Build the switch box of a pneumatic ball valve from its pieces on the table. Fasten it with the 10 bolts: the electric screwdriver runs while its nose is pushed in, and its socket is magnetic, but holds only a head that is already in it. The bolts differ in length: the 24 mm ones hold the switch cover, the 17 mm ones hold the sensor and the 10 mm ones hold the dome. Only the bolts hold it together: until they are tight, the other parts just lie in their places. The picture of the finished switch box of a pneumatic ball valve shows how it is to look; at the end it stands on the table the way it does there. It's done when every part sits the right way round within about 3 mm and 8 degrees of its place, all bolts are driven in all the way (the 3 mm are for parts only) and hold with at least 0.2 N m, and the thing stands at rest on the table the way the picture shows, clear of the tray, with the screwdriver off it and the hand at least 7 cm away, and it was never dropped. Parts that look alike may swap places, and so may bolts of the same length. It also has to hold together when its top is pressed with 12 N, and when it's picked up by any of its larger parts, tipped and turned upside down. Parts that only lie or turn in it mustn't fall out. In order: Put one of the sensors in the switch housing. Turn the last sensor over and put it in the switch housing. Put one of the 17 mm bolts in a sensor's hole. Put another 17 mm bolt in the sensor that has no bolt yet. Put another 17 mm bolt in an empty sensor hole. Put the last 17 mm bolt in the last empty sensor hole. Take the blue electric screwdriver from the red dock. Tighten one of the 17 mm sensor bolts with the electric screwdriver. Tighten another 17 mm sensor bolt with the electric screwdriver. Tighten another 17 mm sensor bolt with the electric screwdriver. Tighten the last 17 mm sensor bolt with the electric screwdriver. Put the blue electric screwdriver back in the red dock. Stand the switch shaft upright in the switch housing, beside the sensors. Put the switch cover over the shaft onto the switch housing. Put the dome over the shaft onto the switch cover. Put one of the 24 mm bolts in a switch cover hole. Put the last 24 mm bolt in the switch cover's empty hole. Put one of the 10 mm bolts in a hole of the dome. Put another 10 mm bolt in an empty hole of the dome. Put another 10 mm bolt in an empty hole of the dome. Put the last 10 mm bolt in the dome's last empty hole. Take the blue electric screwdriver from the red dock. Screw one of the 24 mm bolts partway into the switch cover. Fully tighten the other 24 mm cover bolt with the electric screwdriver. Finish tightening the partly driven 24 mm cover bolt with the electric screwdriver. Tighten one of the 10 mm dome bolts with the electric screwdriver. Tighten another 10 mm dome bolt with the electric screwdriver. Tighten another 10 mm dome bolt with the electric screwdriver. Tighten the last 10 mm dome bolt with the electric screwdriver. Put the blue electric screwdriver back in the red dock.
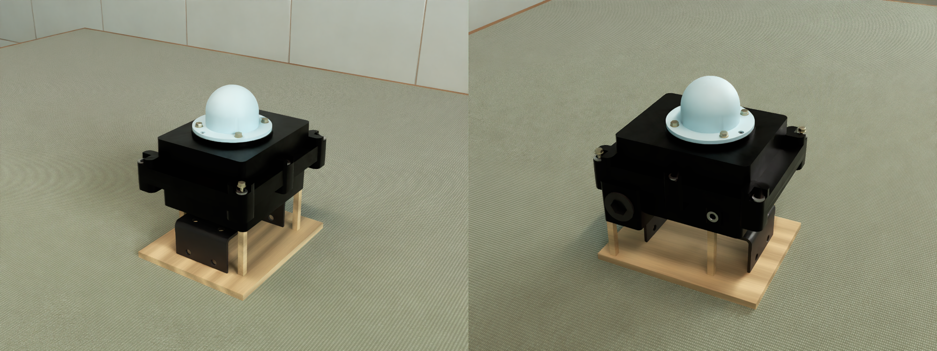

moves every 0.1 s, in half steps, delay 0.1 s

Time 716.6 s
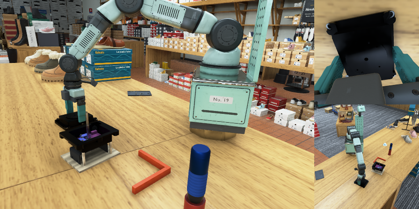C518 R418587467500600501427500569094e476471471

R500500500500500500460
R500500500500500500490
R500500500500500500490
R500498500500500500490
R500494500
R501486496
R501474488
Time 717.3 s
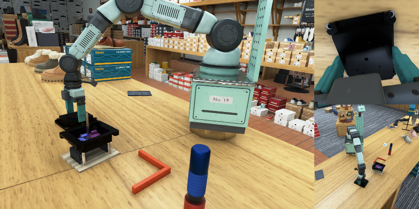C518 R418587467500600501427500569090e476471471

R505458476
R509446463
R515438447e520448465
R519436435
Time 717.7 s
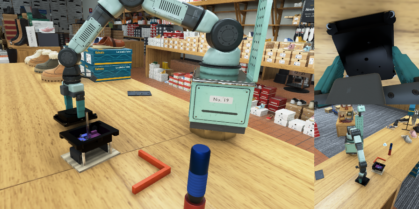C518 R419580462500600501427500569090e478465468

R522436427
R527436424498498499500
R530438420
R531444422
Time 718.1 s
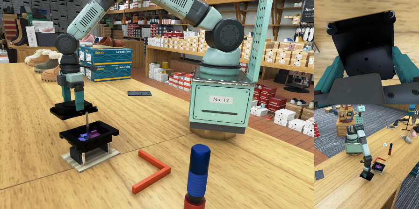C518 R424566447500600500427500569090e484453459

R536446418
R540452423
R545452419500498500500
R548456422
